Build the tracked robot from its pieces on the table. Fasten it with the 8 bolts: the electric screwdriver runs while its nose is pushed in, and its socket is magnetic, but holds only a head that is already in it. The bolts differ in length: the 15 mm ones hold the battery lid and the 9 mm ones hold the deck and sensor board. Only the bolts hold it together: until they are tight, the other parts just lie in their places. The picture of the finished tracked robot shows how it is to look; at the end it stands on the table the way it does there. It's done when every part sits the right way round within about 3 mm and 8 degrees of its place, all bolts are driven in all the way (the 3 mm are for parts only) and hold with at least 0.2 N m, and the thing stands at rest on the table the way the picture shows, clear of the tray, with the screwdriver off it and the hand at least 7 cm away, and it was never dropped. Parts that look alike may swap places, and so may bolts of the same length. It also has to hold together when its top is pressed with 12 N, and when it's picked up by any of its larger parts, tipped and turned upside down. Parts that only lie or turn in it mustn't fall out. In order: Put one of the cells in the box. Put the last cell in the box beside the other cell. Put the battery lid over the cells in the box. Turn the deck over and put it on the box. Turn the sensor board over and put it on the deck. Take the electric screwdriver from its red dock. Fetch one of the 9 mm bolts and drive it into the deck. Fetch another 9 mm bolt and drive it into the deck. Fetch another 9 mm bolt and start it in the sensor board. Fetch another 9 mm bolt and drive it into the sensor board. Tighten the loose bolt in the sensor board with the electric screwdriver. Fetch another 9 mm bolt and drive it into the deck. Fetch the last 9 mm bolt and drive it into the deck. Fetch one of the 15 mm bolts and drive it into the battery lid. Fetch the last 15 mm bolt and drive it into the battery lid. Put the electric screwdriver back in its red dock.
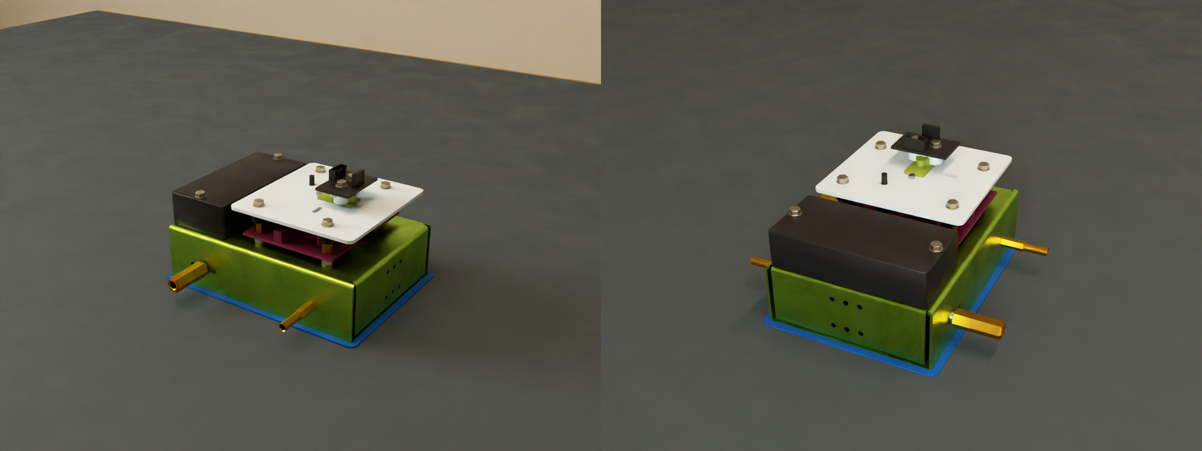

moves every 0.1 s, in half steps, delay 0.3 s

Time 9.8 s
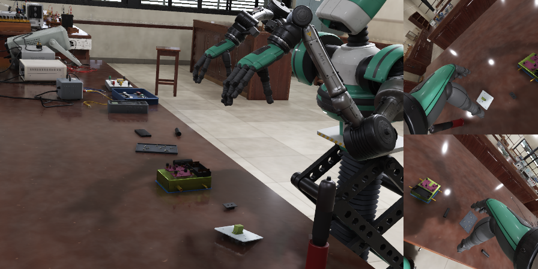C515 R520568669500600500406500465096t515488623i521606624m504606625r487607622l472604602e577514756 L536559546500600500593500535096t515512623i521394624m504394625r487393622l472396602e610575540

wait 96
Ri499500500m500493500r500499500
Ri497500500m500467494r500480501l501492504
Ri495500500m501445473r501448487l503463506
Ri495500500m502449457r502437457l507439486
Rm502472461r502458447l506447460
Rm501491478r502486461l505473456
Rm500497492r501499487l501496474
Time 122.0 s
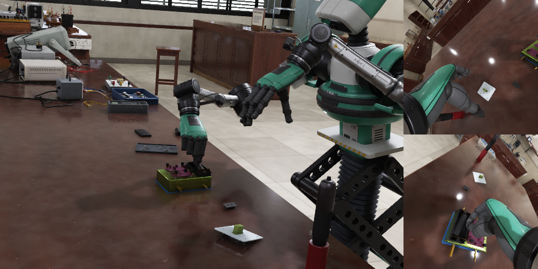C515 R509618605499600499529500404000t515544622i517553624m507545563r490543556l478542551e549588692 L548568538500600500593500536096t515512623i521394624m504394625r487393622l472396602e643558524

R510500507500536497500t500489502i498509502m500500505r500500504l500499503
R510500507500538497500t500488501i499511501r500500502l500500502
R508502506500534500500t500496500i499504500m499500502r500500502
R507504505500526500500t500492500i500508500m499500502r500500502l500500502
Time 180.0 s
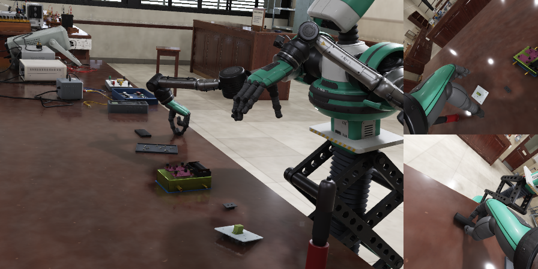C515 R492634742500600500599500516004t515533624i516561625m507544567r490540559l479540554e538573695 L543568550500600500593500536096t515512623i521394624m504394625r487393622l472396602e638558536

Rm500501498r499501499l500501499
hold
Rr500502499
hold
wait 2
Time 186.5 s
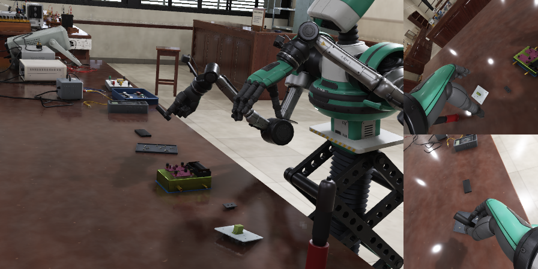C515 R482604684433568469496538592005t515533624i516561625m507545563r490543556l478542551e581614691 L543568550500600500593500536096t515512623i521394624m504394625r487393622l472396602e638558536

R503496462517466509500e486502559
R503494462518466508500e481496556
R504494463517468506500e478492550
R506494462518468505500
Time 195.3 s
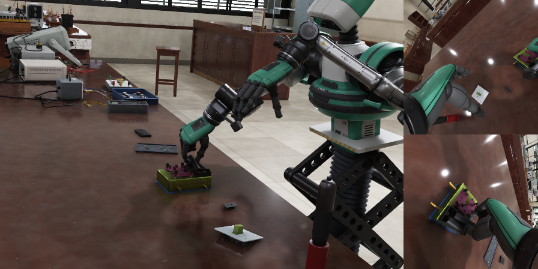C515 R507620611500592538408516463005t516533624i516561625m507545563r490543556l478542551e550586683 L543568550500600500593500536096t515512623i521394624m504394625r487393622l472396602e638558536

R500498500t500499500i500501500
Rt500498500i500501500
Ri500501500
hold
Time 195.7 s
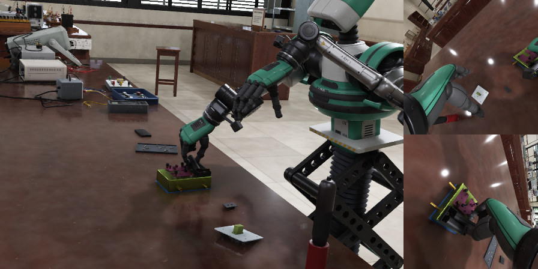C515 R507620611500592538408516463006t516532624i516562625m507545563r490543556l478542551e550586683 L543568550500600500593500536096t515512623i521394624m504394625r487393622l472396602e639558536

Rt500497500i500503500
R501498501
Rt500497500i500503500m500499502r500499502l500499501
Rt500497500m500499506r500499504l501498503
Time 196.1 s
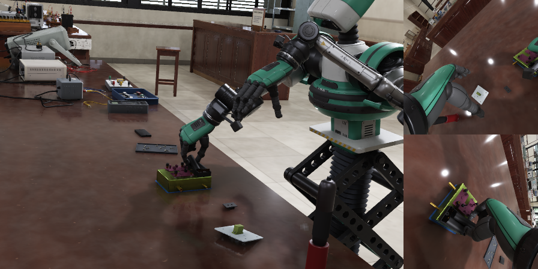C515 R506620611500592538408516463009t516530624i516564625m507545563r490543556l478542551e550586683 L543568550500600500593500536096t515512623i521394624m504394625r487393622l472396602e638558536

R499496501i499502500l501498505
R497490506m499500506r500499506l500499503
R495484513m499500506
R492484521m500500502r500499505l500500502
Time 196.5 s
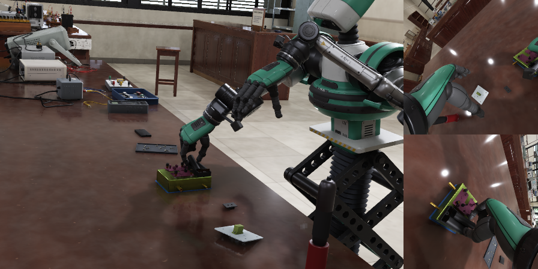C515 R506620611500592538408516463014t516526624i516567625m507543568r490542559l479540554e550586683 L543568550500600500593500536096t515512623i521394624m504394625r487393622l472396602e639558536

R491486525m500500502r500500502
R489490526m500500502r500500502
R492490518t500503500i500495500l500500503
R494494511
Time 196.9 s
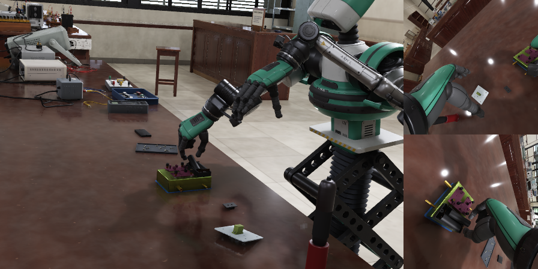C515 R505617615500592538408516463015t515526624i515568625m507543572r490540565l478539557e548586686 L543568550500600500593500536096t515512623i521394624m504394625r487393622l472396602e639558536

Ri500495500
Rt499503501i500495500
R501500499i500495500
Rt500503500i501495500
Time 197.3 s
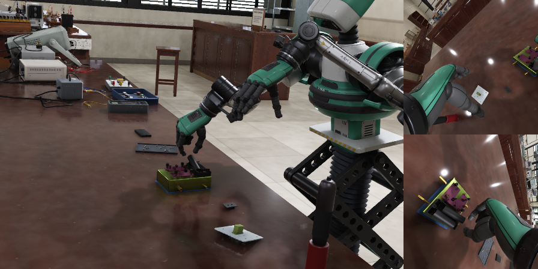C515 R504615618500592538408516463010t516529624i515564625m506543574r490541566l478539560e548586688 L543568550500600500593500536096t515512623i521394624m504394625r487393622l472396602e639558536

Rt500505500i501495500
Rt500506500i501495500
Ri500495500
Rt500505500i500495500
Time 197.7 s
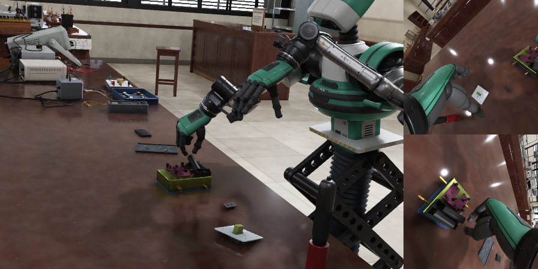C515 R504615618500592538408516463005t515531624i516558626m506543574r490541566l478539560e548586688 L543568550500600500593500536096t515512623i521394624m504394625r487393622l472396602e639558536

R502500496t500506500i500496500
R503502492
R505502490t500502499i500497499
R505502490t500506498i501493498m500500498r500500499l501500499
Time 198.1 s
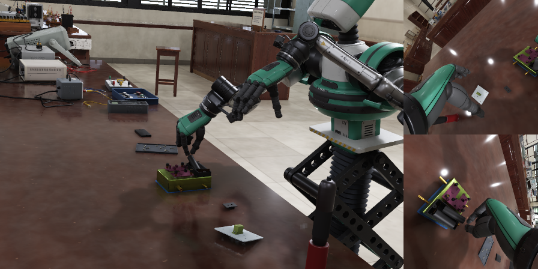C515 R504616617500592538408516463000t515538625i516552626m506543574r490541566l478539560e548586688 L543568550500600500593500536096t515512623i521394624m504394625r487393622l472396602e638558536

R505502490i501492498m500500497r500500497l501500497
R505504490m500500497
R506504492t501506498m500500497r499500497
R506504492m500500497r499500497l500500498
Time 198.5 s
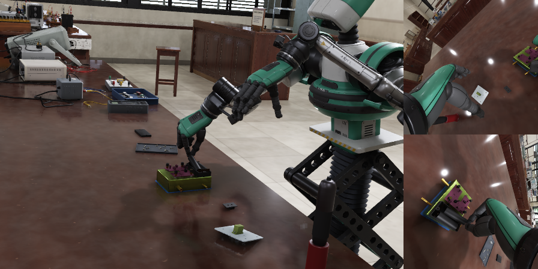C515 R505616615500592538408516463000t515540624i517551626m506543573r491541565l479539559e548586687 L543568550500600500593500536096t515512623i521394624m504394625r487393622l472396602e638558536

R505508493m500500497l500500498
R502510493m500500497r500501497l500500498
R502510496m500501498l500501498
R500510500m500501498
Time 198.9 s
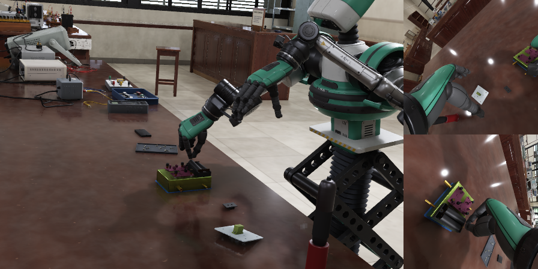C515 R506617613500592538408516463000t515540624i517551625m506543569r490540562l479540556e549586685 L543568550500600500593500536096t515512623i521394624m504394625r487393622l472396602e638558536

R500506503
hold
hold
hold
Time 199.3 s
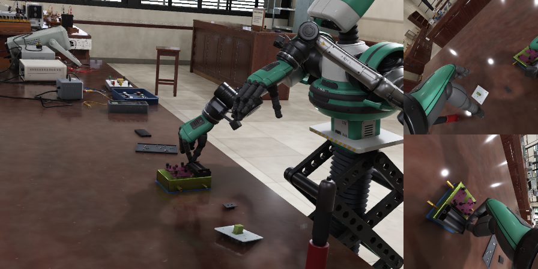C515 R506619613500592539408516463000t515540624i517550625m506544566r490541559l478541554e550587684 L543568550500600500593500536096t515512623i521394624m504394625r487393622l472396602e638558536

hold
R500502500
hold
R501504499
R503504497
R502502496
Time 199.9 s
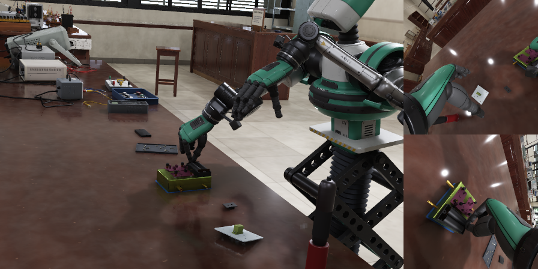C515 R506619613500592538408516463000t515540624i517550625m506544566r490541559l478541554e550587684 L543568550500600500593500536096t515512623i521394624m504394625r487393622l472396602e639558536

R503502494
R505504493
R506502492
R505502490
R506502489
R503500494i501493498
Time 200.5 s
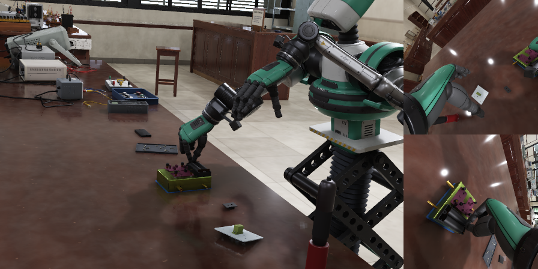C515 R506619613500592539408516463000t515540624i517550625m506544566r490541559l478541554e550587684 L543568550500600500593500536096t515512623i521394624m504394625r487393622l472396602e638558536

R503500497
R500502500i501494498
R500502500i501493498
hold
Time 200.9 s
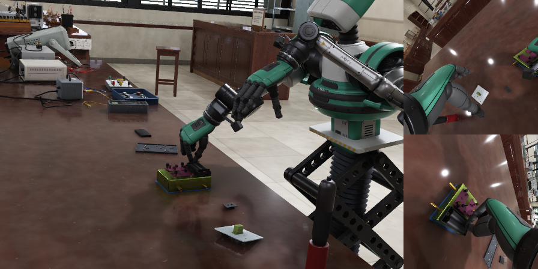C515 R507620611500592539408516463000t515540624i517551625m506544566r490541559l478541554e550586683 L543568550500600500593500536096t515512623i521394624m504394625r487393622l472396602e639558536

hold
hold
hold
hold
Re530528486
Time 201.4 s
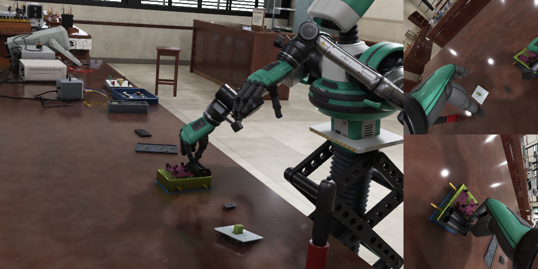C515 R507620611500592538408516463000t515539624i517550625m506544566r490541559l478541554e550586683 L543568550500600500593500536096t515512623i521394624m504394625r487393622l472396602e638558536

hold
Ri501494498
hold
hold
hold
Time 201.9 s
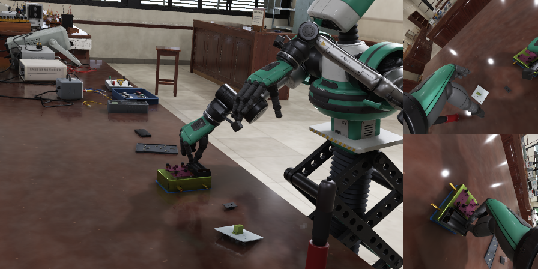C515 R507620611500592538408516463000t515540624i517550625m506544566r490541559l478541554e554590681 L543568550500600500593500536096t515512623i521394624m504394625r487393622l472396602e638558536

hold
R500492500t501505498i501495498m500500501r500500501l500500501
R501482499t500504499i500498499m500499504r500500502l500500502e490488501
R501478499t500497500i499508501m500500506l500500503
R499484501t500496500i499509500m500500506r500498504l501499505e486486505
R499490501t500495500m500500505r500498504l501498503
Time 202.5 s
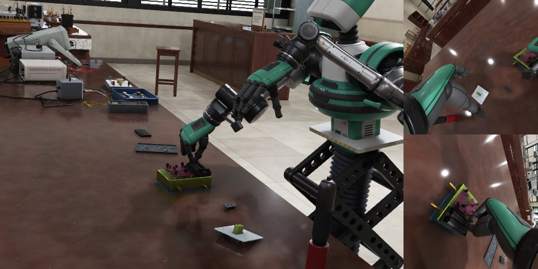C515 R507619611500592538408516463000t515539624i517550625m506544567r490541560l478541554e553589681 L543568550500600500593500536096t515512623i521394624m504394625r487393622l472396602e639558536

R499492501m500500502l501499503e488488505
R501492501t500495500i499504500m500500501r500500502
R501492501t500491500i499509500
Rt500486500i499514500r500501501
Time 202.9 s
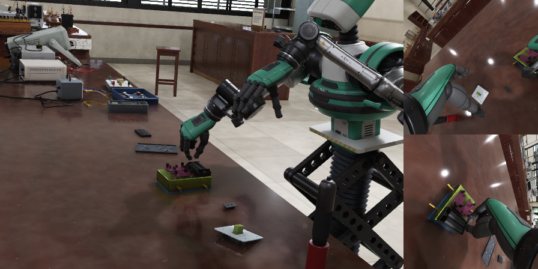C515 R507616611500592538408516463001t515536624i516558625m506544574r490539564l479539559e551586681 L543568550500600500593500536096t515512623i521394624m504394625r487393622l472396602e638558536

Rt501483500i500517500
hold
Rt500493500i500507500
hold
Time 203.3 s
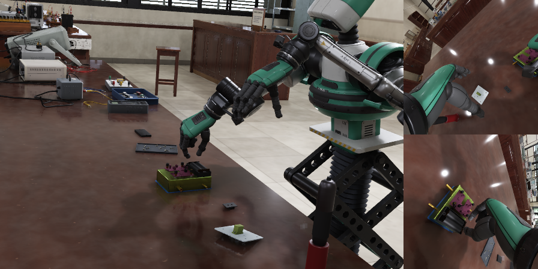C515 R507615611500592538408516463014t515527624i515567625m506544574r490540566l479539560e550586682 L543568550500600500593500536096t515512623i521394624m504394625r487393622l472396602e638558536

hold
hold
hold
hold
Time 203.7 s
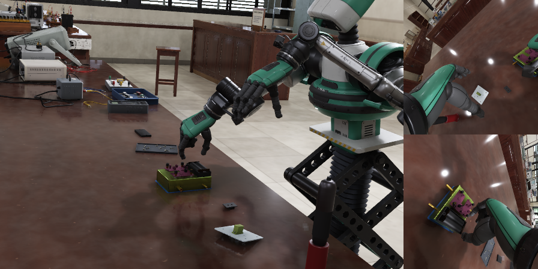C515 R507615611500592538408516463032t515514624i515579625m506544574r490540566l479539560e550586682 L543568550500600500593500536096t515512623i521394624m504394625r487393622l472396602e638558536

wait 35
Rt500497501i500504501
Rt500489501i500513501
Rt500480500i500518500
Rt500478498i500521498
Rt500484497
hold
hold
Rt500499500
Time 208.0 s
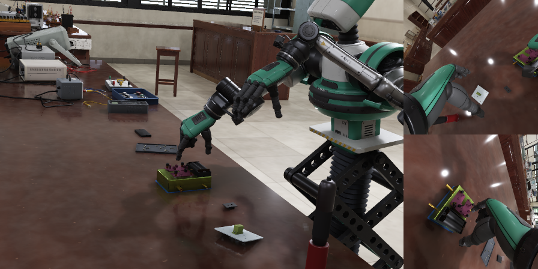C515 R507615611500592538408516463061t515496625i515598626m506544574r490540566l479539560e550586682 L543568550500600500593500536096t515512623i521394624m504394625r487393622l472396602e638558536

hold
hold
hold
hold
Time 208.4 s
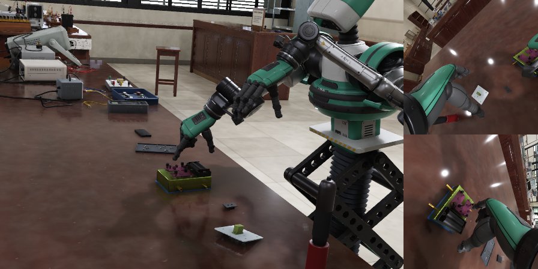C515 R507615611500592538408516463072t515488623i515605624m506544574r490540566l479539560e550586682 L543568550500600500593500536096t515512623i521394624m504394625r487393622l472396602e638558536

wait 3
R500488500e491490503
R501472501e483478505
R500458506
R497450508
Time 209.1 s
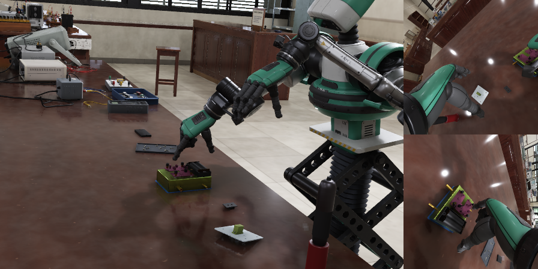C515 R507614611500592538408516463072t515488623i515605624m506544574r490540566l479539560e550585682 L543568550500600500593500536096t515512623i521394624m504394625r487393622l472396602e638558536

R489464529497500500500e478484529
R477486554494500500500i500498501e465488565
R467506577494500500500t500506502i500488502e461488593
R464514588493500498500t500511501i500483498e471496601
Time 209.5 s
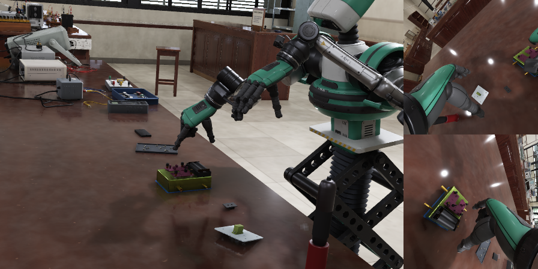C515 R506606612500593538408515463072t515488623i515605624m506544574r490540566l479539560e547582682 L543568550500600500593500536096t515512623i521394624m504394625r487393622l472396602e638558536

R465518592492500500500t500511501
R465520592492500500500t500510500i500490490
R462518595493500498500t500509495i501490484
R462520598493500498500t500511489i500496492e510506597
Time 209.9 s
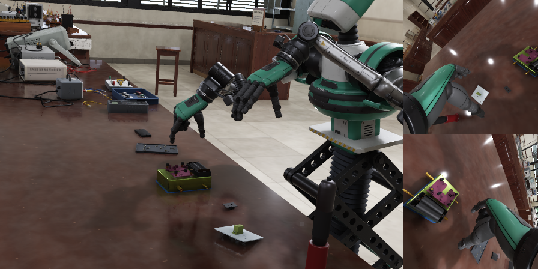C515 R500608628500594533408513462056t515496625i515590624m506544574r490540566l479539560e540580699 L543568550500600500593500536096t515512623i521394624m504394625r487393622l472396602e638558536

R464522596492500500500t501512483i501497492
R464520593492500500500t501509493i500497498
R464520591492500500500t500507503i502490495m500500498r500500498l500500498
R463520592492500500500t500512502i502486495m500500497r500500497l500500497
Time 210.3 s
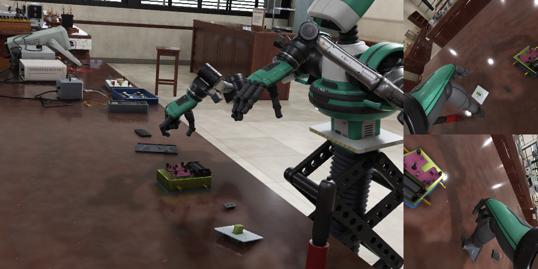C515 R492612648500596528409511461037t515510617i516580611m506544574r490540566l479539560e542583720 L543568550500600500593500536096t515512623i521394624m504394625r487393622l472396602e639558536

R462520595493500498500t500513497i502488495m500500497r500500497l501500497
R462520595492500500500t500497492i499507502m500500502r500500502l500500501
R462522595492500500500m500500502r500500502
R462520595493500501500i498511503m500500502r500500502
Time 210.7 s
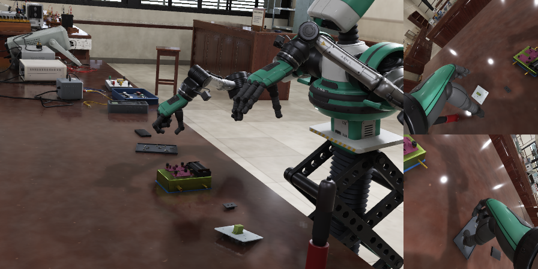C515 R483617670500598521409509460015t516525613i518566604m506544572r490540563l479539557e548582742 L543568550500600500593500536096t515512623i521394624m504394625r487393622l472396602e639558536

R462518595493500501500r500500501
R464516593492500500500
R463516592492500500500
R461516593492500500500
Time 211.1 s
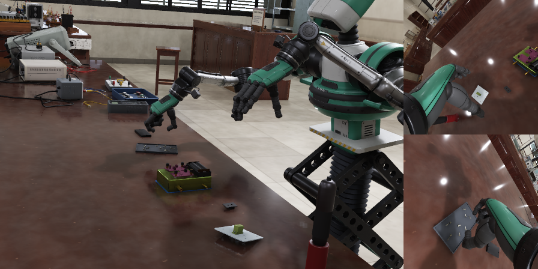C515 R476621688500599516409507459029t516517607i516577608m506544574r490540565l479539559e554579752 L543568550500600500593500536096t515512623i521394624m504394625r487393622l472396602e639558536

R461518593492500500500
R463520592493500501500
R463520592493500501500
R462520595492500500500
